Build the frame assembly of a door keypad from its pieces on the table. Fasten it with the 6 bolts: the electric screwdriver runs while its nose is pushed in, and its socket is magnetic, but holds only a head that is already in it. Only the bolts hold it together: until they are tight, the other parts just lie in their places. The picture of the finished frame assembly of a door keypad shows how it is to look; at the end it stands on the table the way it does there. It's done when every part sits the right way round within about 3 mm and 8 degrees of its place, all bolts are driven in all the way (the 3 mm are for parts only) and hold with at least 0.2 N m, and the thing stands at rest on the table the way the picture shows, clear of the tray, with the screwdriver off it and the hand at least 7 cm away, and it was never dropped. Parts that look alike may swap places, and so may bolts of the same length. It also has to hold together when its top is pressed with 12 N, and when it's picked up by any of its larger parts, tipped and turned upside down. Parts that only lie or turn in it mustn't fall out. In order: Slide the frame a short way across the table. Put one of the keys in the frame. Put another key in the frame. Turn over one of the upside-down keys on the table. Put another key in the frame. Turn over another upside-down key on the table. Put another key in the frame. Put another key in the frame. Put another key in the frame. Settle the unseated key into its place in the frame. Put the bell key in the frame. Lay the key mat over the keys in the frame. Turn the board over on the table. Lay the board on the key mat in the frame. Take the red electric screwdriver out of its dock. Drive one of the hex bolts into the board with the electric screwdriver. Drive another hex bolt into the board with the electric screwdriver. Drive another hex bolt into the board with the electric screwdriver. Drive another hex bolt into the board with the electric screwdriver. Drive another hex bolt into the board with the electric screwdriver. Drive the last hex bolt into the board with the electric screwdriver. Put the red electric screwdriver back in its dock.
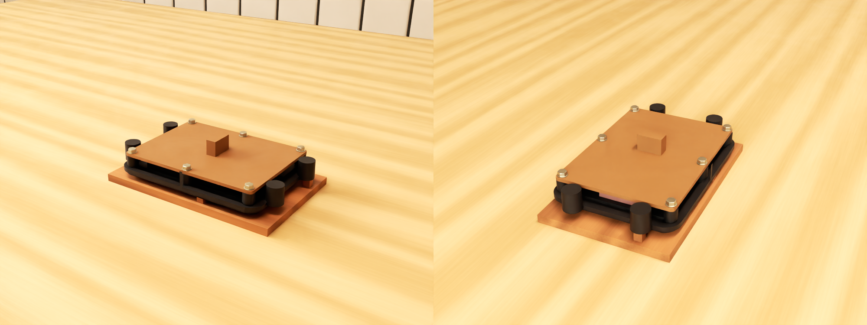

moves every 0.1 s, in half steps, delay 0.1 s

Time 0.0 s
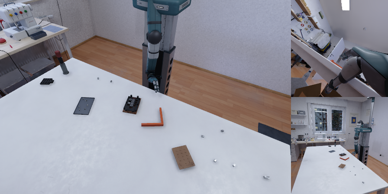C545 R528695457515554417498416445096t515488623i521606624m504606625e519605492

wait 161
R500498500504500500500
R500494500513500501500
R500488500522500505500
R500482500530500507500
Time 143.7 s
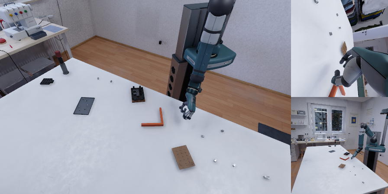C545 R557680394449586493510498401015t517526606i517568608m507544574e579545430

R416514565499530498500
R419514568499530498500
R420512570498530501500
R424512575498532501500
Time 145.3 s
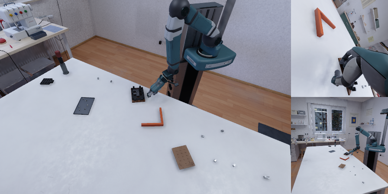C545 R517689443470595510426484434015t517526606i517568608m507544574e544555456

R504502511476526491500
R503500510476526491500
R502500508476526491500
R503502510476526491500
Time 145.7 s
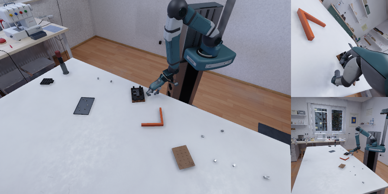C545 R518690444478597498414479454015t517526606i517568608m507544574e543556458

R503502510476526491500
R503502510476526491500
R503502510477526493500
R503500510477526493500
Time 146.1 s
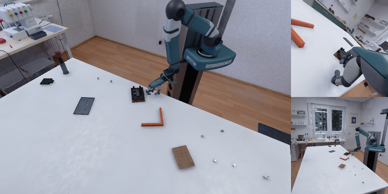C545 R519690446483597484405479476015t517526606i517568608m507544574e541558459

R505500509476526491500
R505500509475526494500
R503502510475526494500
R503502510477526493500
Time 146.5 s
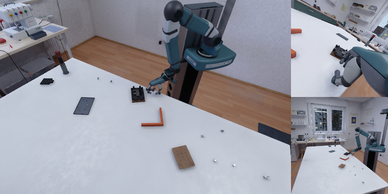C545 R520690447484594469402483499015t517526606i517568608m507544574e539560461

R503500510476524491500
R502500508475524494500
R502502508475524494500
R503502510477524493500
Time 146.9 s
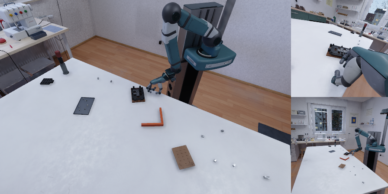C545 R520690448482587455403490521015t517526606i517568608m507544574e537563462

R504502507479520494500
R504502505484514497500
R501502504491510497500
hold
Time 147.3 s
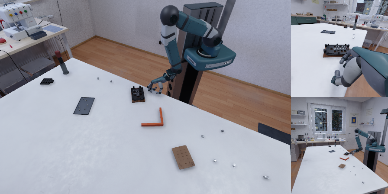C545 R521690449478580445407499536015t517526606i517568608m507544574e535566463

hold
hold
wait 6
R501500497 B500500504
R504500492500498500500 B500500513
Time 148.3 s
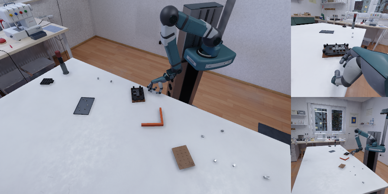C545 R521690449478580444407500538015t517526606i517568608m507544574e535566463

R510500484501494502500 B500500525
R516500476501492502500 B500500537
R518500474500492500500 B500500546
R519500477500492500500 B500500554
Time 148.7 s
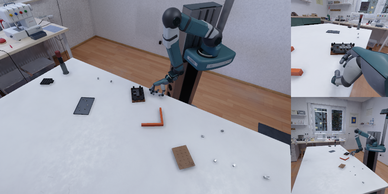C545 R527690441483580442404500527015t517526606i517568608m507544574e538567456

R518500480500492500500 B500500562
R517500481500492500500 B500500569
R516498484500494500500 B500500573
R515498487500494500500 B500500576
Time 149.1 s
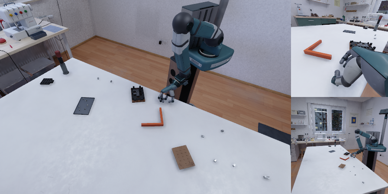C545 R543690424498580440400500503015t517526606i517568608m507544574e550567440

R512500492500496500500 B500500578
R508500496 B500500578
R504500498 B500500576
R500500500 B500500573
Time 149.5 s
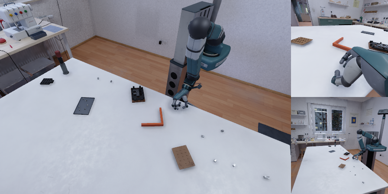C545 R566690411514580441403500477015t517526606i517568608m507544574e568567428

R496500501 B500500568
R491500503500504500500 B500500561
R483500505500506500500 B500500553
R479500504500506500500 B500500545
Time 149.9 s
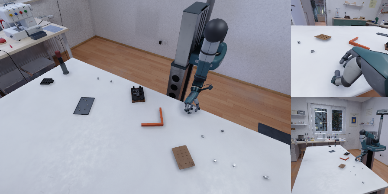C545 R584690405526580445409500458015t517526606i517568608m507544574e583567422

R476500505500506500500 B500500534
R473500505500508500500 B500500523
R470500505500510500500 B500500513
R469500506500510500500 B503500504
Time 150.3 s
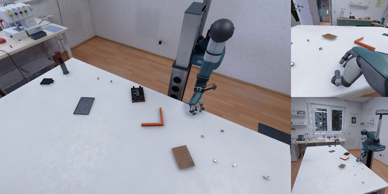C545 R589690404529580447412500453015t517526606i517568608m507544574e587567422

R471500507500508500500 B511500498
R477500504500506500500 B522500494
R485500503500506500500 B534500493
R491500504 B544500491
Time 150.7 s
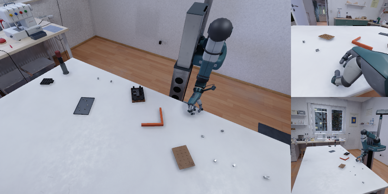C545 R588690403526579445409500458015t517526606i517568608m507544574e588566422

R494500503 B553499490
R495500502502502501500 B559499488
B563499489
B565499489
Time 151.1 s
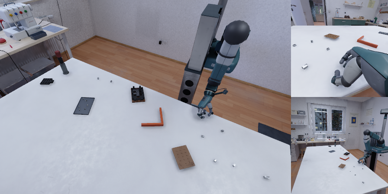C545 R603690395523580444407500463015t517526606i517568608m507544574e604566414

B564499489
B561499490
B556500491
R502500501 B549500492
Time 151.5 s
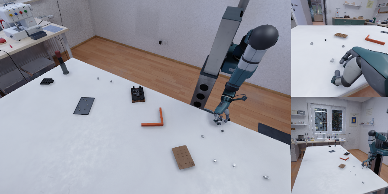C545 R624690383520580443406500466015t517526606i517568608m507544574e626566403

R503500499 B539500492
B529500494
R501500498500498500500 B517500497
R505500498
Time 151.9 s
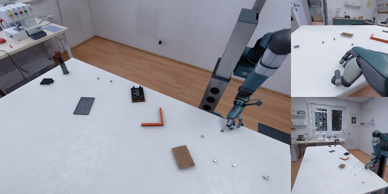C545 R639690375519580443405500468015t517526606i517568608m507544574e640566395

R504500500498498499500
hold
R505500498
hold
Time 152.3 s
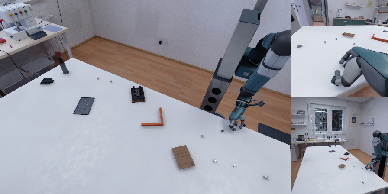C545 R640690374520579443405500467015t517526606i517568608m507544574e642566393

hold
hold
hold
hold
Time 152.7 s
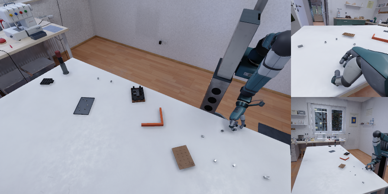C545 R641690374520579443406500467015t517526606i517568608m507544574e642566393

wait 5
E487500
E460500
E425500
E396500
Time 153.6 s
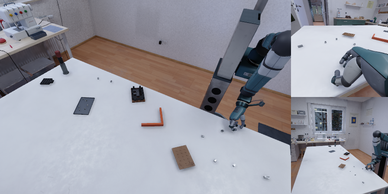C545 R641690374520579443406500467015t517526606i517568608m507544574e642566393

E379500
E379500
E397500
E429500
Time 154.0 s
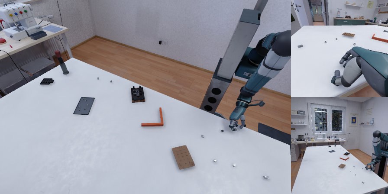C545 R641690374520579443406500467015t517526606i517568608m507544574e642566393

hold
hold
hold
hold
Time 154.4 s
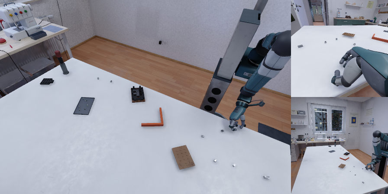C545 R641690374520579443406500467015t517526606i517568608m507544574e642566393

hold
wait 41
R496496501
R480484504500506500500
R460474507500512500500
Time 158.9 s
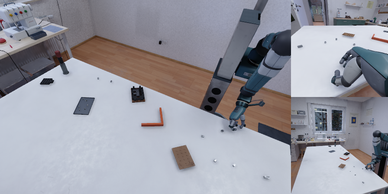C545 R640690374520580443405500468015t517526606i517568608m507544574e642566394

R438480512500518500500
R422494516500520500500
R418502515501520502500
R424506515501518502500
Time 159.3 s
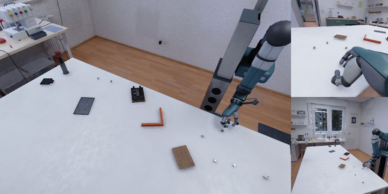C545 R626687376512579440402500481015t517526606i517568608m507544574e637561401

R444514511500514500500
R465520509502508499500
R483514505
hold
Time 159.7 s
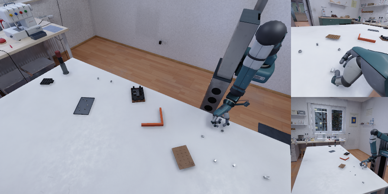C545 R615690378507580440401500489015t517526606i517568608m507544574e630562405

R499500503
R499500503
hold
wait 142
R502500499501498502500
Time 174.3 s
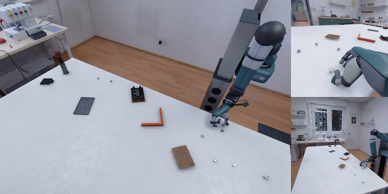C545 R615690378507580440401500489015t517526606i517568608m507544574e630563406

R505500496508492503500
R509500494515486505500
R512498491517480506500
R515500488522476506500
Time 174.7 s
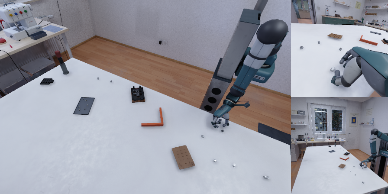C545 R616690378509584447402498481015t517526606i517568608m507544574e631561406

R514500486523474508500
R514502486523472508500
R516500485523472508500
R516500485523472508500
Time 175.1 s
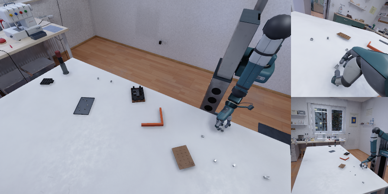C545 R620691376512593464408497462015t517526606i517568608m507544574e635557405

R514500486520474507500
R513502489517476506500
R510502492513482506500
R506506493508488503500
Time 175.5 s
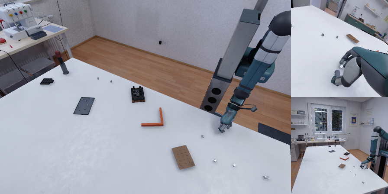C545 R622691374512597480417499445015t517526606i517568608m507544574e639553405

R506510498504494500500
R503510503
R500504506
R498500507500502500500
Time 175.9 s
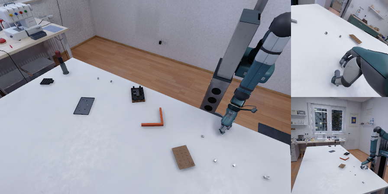C545 R623693374512598483419500441015t517526606i517568608m507544574e639554404

R498498507
R499498509500502500500
R499498509
R499496509500502500500
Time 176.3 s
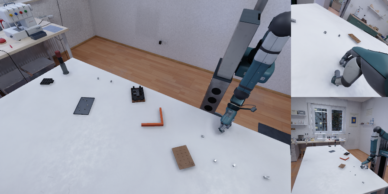C545 R623693376512598483418500442015t517526606i517568608m507544574e639554405

R497496510
R499496509500502500500t500501500
R500490504t500504499i501496499m500500499
R504484494500498500500t500508498i501492497m500500497
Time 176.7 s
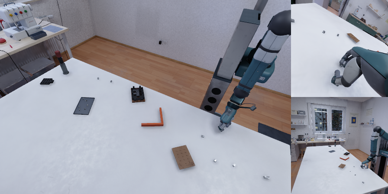C545 R623692377512598483418500443015t517526606i517568608m507544574e638553406

R515488473500492500500t501512496i502488495
R525490449501484502500m500500497
R539490431501478502500t500496502i499504503m499500500
R550490420503476501500m500500502
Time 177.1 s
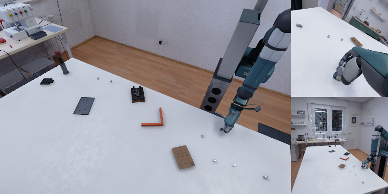C545 R626689370512598484423500437000t518537603i519556603m507544570e642551405

R558490417503474501500m500499503
R562488418501474502500t500497501m500500502
R568488422500474500500i500501500m500500502
R572490427500476500500
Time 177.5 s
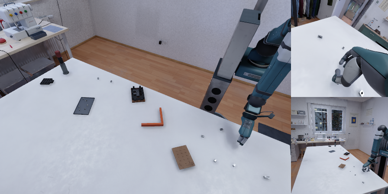C545 R638687352514598488437500423009t518529606i518564608m506543573e653550399

R576490431500476500500
R578490437501476502500
R577490444500478500500
R572492453500480500500
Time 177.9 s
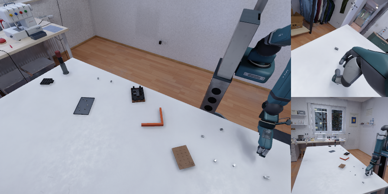C545 R654685338515599492452500412010t518529606i518565608m506543574e663549395

R560494461498484501500
R545496472498490501500
R523498489
R509500496
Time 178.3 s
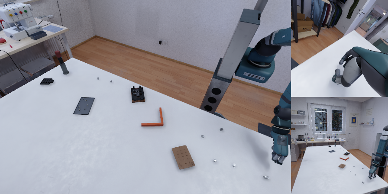C545 R665684331515599493461500408010t518529606i518565608m506543574e670550393

R504500499500500500500
hold
hold
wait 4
B498500500
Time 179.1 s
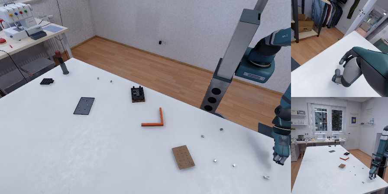C545 R666684331515599493461500408010t518529606i518565608m506543574e671550393

B493500500
B484500501
B475500501
R501498502 B467500502
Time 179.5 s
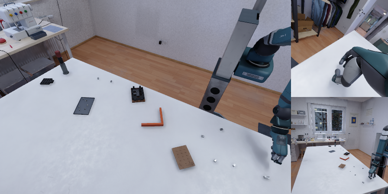C545 R663684332515599493461500408010t518529606i518565608m506543574e668550395

B459500502
R503500501500500500500 B452500503
B446500503
B440500503
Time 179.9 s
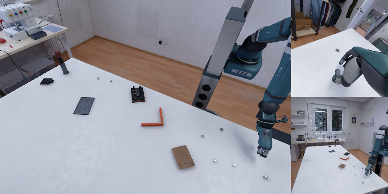C545 R649684341515599493462500408010t518529606i518565608m506543574e653550403

B436500502
B434500503
B432500503
B431500503
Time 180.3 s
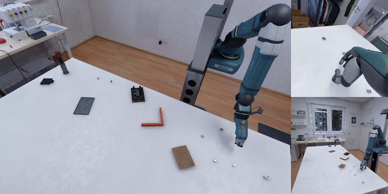C545 R626684354516599494462500407010t518529606i518565608m506543574e630550416

B431500503
B433500503
B435500502
B439500502
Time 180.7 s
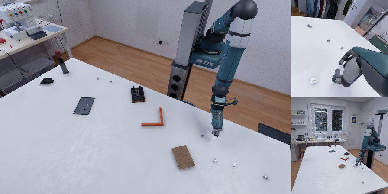C545 R600684369516599494463500407010t518529606i518565608m506543574e604550431

B445500502
B451500502
B458500502
R499500498 B465500502
